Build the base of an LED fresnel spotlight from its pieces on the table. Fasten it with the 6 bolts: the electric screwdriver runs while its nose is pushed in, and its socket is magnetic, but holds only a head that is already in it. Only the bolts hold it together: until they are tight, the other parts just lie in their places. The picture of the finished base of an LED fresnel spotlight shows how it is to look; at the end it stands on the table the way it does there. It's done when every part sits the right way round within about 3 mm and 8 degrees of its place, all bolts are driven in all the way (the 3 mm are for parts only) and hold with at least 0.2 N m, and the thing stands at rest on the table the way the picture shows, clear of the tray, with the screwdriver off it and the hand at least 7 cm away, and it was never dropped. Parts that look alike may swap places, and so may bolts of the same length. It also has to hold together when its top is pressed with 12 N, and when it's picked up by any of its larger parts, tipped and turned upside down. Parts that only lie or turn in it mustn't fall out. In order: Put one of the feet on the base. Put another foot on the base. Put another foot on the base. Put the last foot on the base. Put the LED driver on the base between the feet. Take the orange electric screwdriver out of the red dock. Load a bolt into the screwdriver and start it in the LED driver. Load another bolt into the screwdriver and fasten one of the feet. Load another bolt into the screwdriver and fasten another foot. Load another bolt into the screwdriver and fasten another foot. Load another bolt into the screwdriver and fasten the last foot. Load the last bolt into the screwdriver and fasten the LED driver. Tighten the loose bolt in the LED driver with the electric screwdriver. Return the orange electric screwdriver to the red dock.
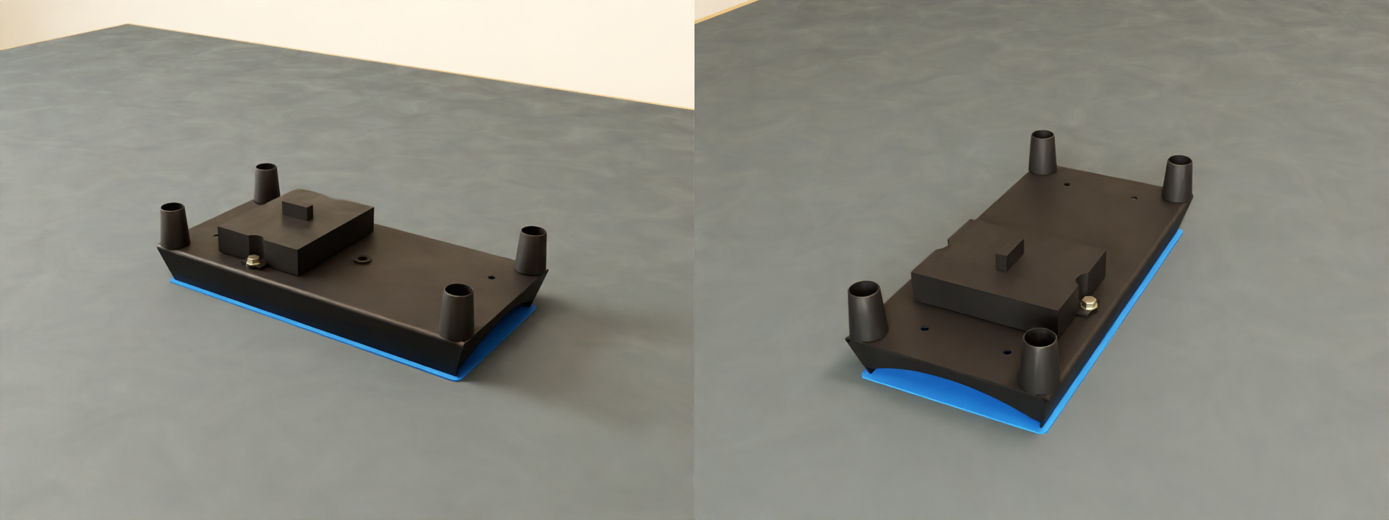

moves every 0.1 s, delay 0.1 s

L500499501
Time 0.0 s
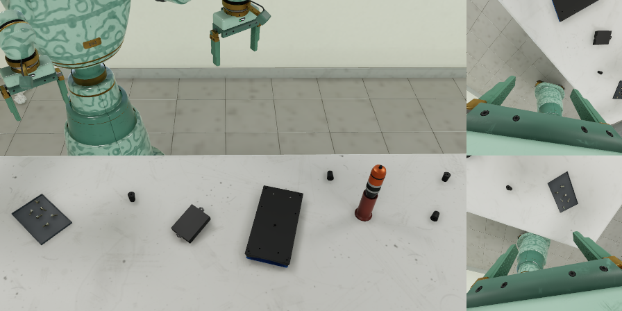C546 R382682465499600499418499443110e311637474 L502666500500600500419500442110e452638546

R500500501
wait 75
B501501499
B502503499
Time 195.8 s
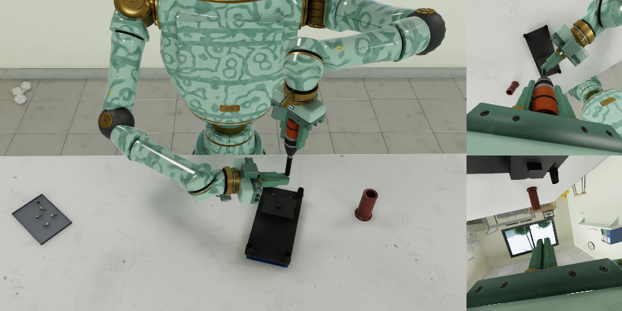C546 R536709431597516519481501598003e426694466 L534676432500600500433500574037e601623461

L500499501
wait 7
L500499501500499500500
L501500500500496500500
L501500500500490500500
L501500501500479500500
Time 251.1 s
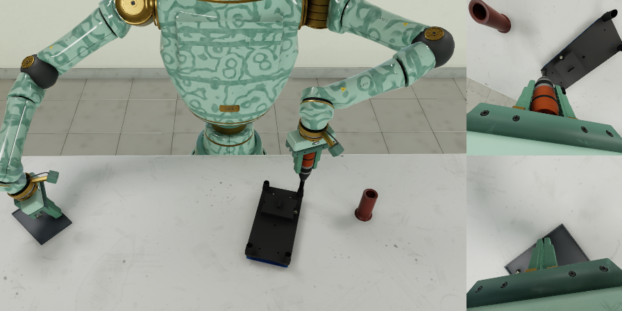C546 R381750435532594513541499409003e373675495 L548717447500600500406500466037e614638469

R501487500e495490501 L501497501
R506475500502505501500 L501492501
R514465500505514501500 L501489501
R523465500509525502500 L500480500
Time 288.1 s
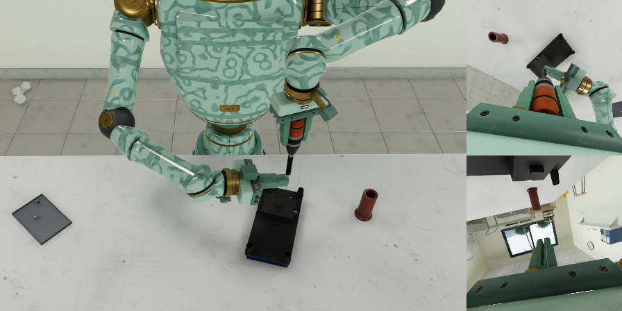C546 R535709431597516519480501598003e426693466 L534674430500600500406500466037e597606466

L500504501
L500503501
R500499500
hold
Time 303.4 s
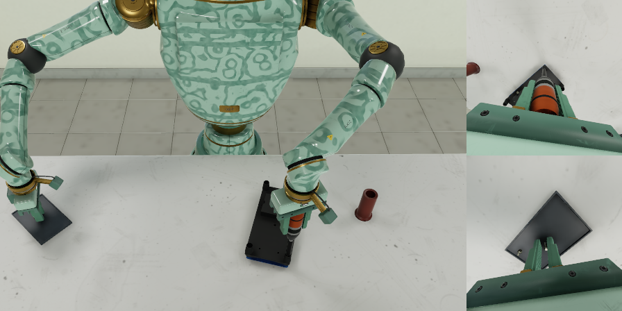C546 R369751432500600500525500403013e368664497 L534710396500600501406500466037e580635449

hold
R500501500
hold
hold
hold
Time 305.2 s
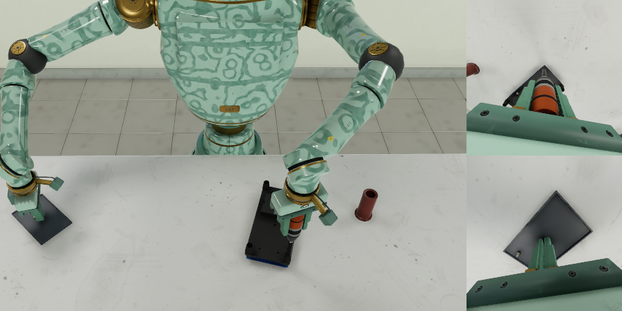C546 R369751432500600500526500403003e368665497 L535711395500600501406500466037e580636449

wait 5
L500499500
L500501500
L500504500
L500505500
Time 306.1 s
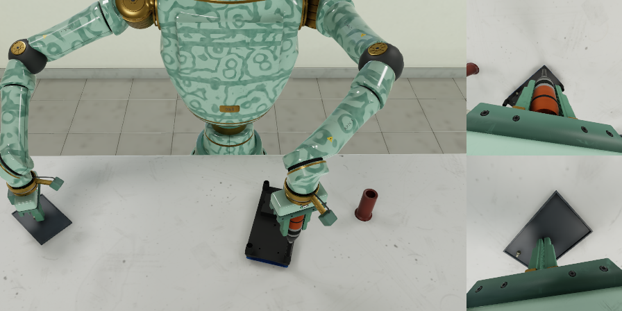C546 R369751432500600500526500403003e368665497 L534711395500600501406500466037e580636449

L500505500
L500505500
L500505501
L500505501
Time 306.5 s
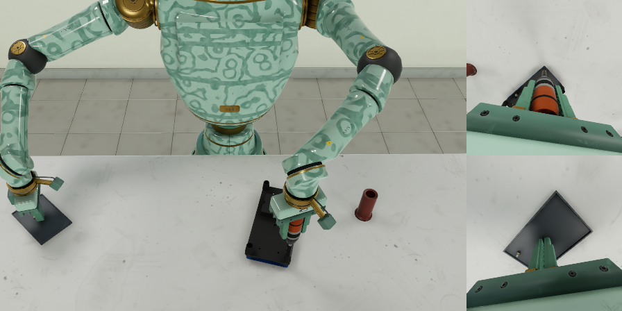C546 R369751432500600500526500403003e368665497 L534714395500600501406500466037e579638449

L501507500
hold
hold
L500505501
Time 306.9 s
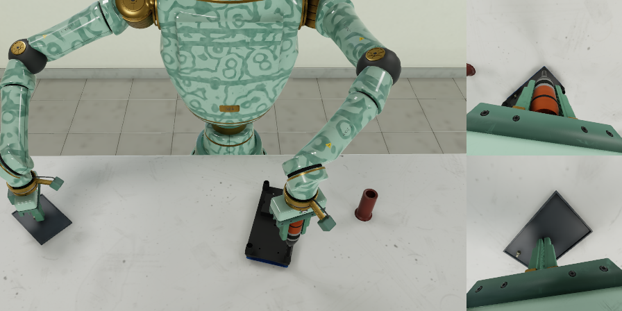C546 R369751432500600499526499403003e368665497 L534715395500600501406500466037e579639449

hold
hold
L501506500
hold
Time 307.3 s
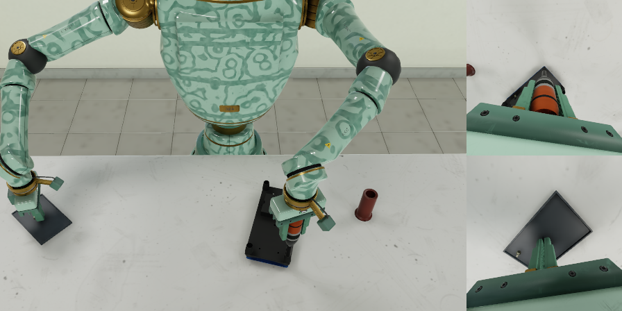C546 R369751432500600499526499403003e368665497 L534716395500600501406500466037e579639449

hold
hold
hold
L500506500
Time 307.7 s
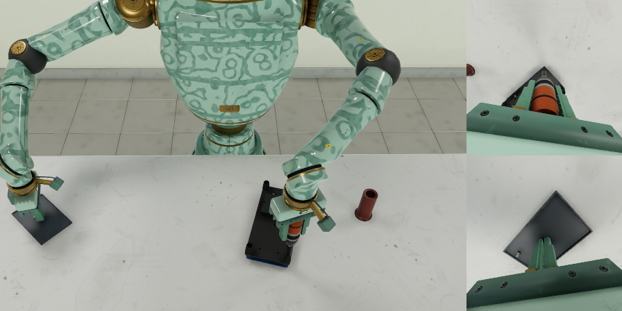C546 R369751432500600499526499403003e368665497 L534716395500600501406500466037e579639449

hold
hold
L501506501
hold
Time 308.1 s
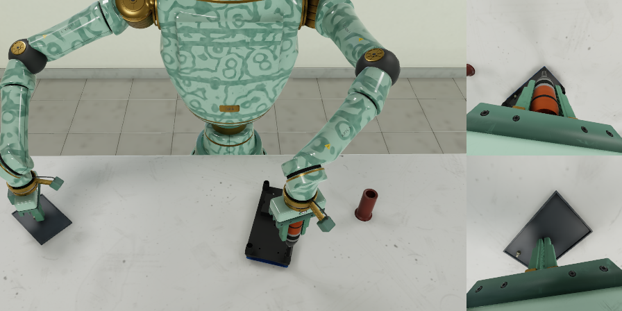C546 R369751432500600499526499403003e368665497 L534716395500600501406500466037e579639449

hold
L501506500
hold
hold
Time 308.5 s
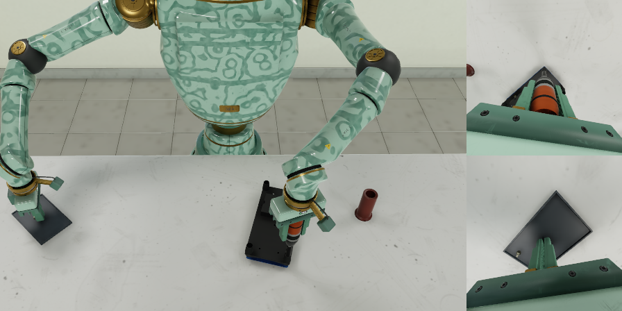C546 R369751432500600499526499403003e368665497 L534716395500600501406500466037e579639449

L500506500
hold
hold
L501506501
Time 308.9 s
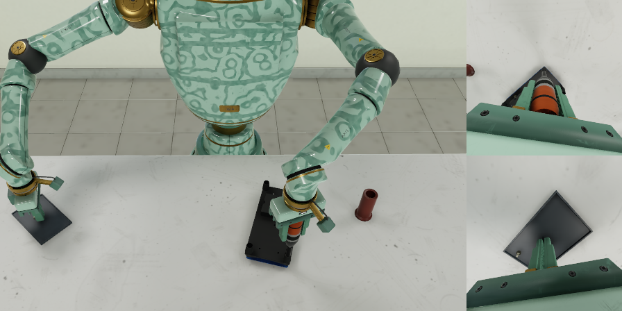C546 R369751432500600499526499403003e368665497 L534716395500600501406500466037e579639449

hold
L501506500
hold
L501507500
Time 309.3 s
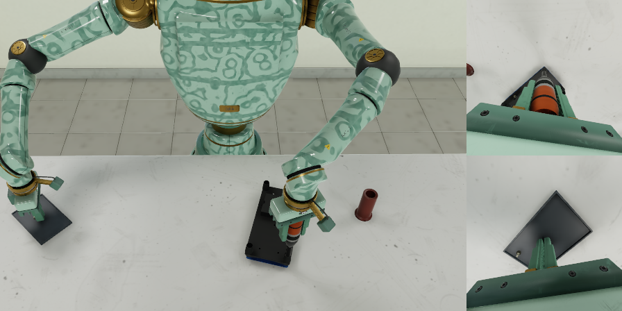C546 R369751432500600499526499403003e368665497 L534717395500600501406500465037e579639449

hold
hold
L501506500
hold
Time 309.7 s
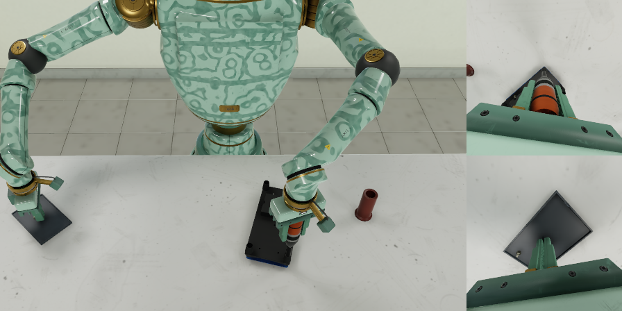C546 R369751432500600499526499403003e368665497 L534717395500600501406500465037e579640449

hold
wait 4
Le511548506
hold
L503506500500499502500
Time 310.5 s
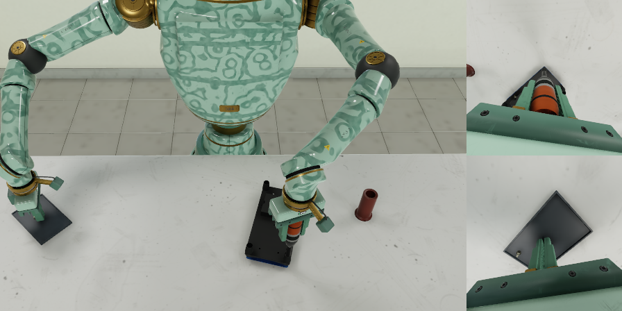C546 R369751432500600499526499403003e368665497 L534717395502600500406502467037e580645449

hold
hold
hold
hold
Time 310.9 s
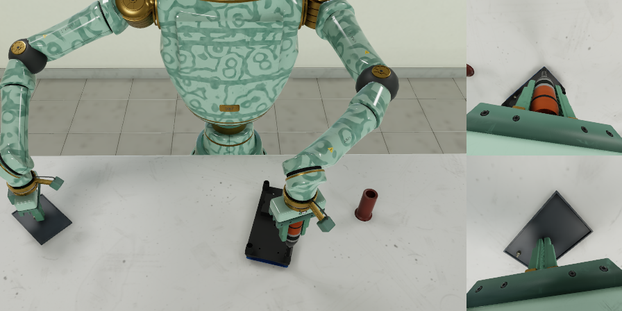C546 R369751432500600499526499403003e368664497 L534717395500600500406500466037e582651450

hold
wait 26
R500500500
R500493500 L501502500
R501483500501501500500 L501498501
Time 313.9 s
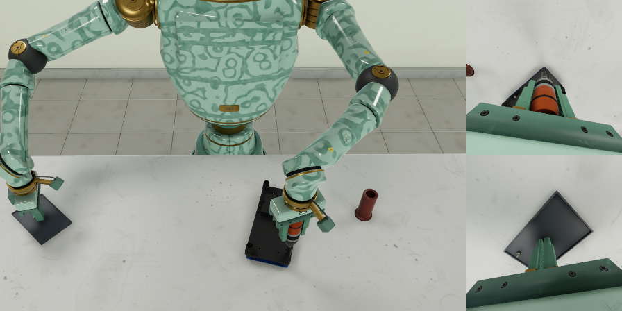C546 R369751432500600500526500403003e368664497 L534717395500600500406500466037e582651450

R508471499501508499500 L501493501
R517465499501517498500 L501489500
R529472499501528497500 L501478500
R539482499502538496500 L500470502
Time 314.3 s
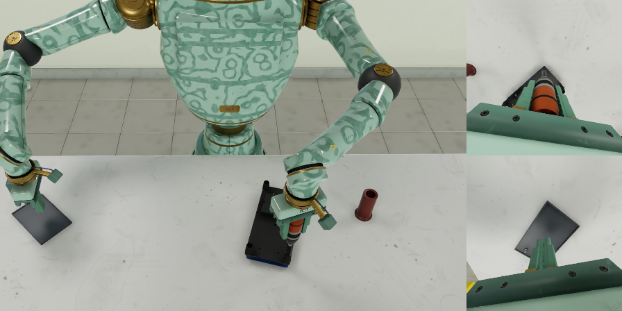C546 R374739432502600500507500400003e366660499 L535713395500600501406500466037e582649450

R544489500503542495500 L500466511
R545492500504542495500 L499464521
R546491500505543496500 L499462529
R546491501506543496500e505500487 L500462533
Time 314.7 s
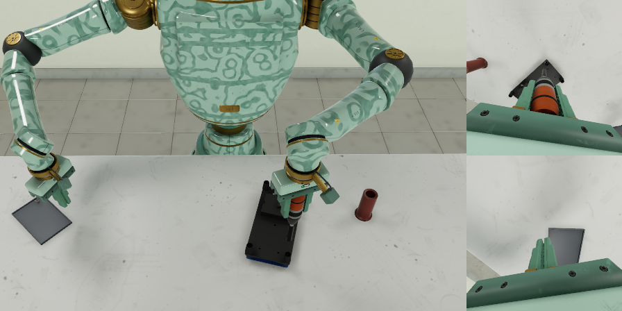C546 R394734431508600501446505416003e367659497 L534698401500600500406500466037e587641451

R545492500506543496500 L500463533
R545493499507543495500 L500464533
R546493500508542495500 L501464533
R548492500509541494500 L501464532
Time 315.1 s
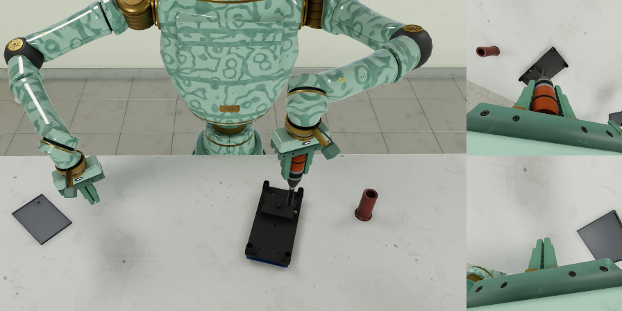C546 R414730431516599503407516467003e369660491 L534682415500600500406500466037e595630456

R549491500510540493500 L500468529
R549489500511538492500 L500476525
R551489500513535490500 L499486519
R551490500513532489500 L499495512
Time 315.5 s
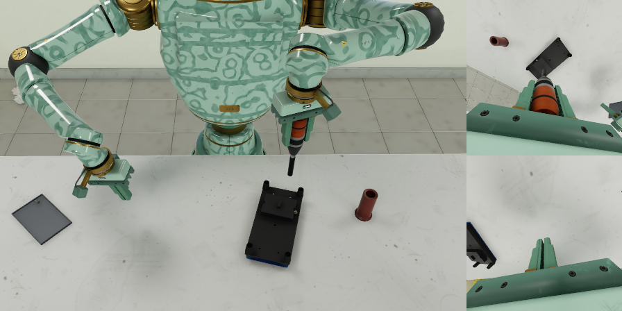C546 R436726431529596506407526528003e374662484 L534670427500600500406500466037e599619461

R553492499514529489500
R554492499515526488500
R552490498515522486500
R553488498515520484500
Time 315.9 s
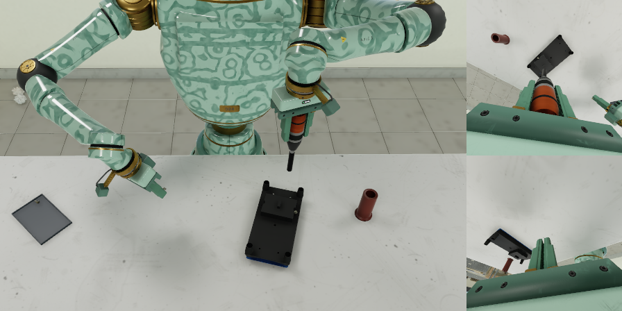C546 R460722430548587511433529568003e380665476 L534670429500600500406500466037e600618462

R552488499514517483500
R553488499514514482500
R552488499514511481500
R552488499513509480500
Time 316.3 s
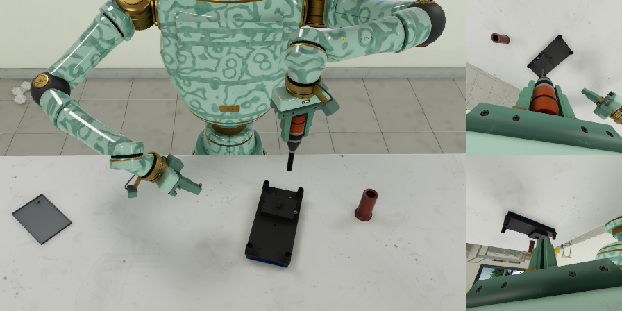C546 R483717430571569515458524588003e389671471 L534670429500600500406500466037e600618462

R551487499513508480500
R550486499514507480500
R550486499514506480500
R549487499513505481500
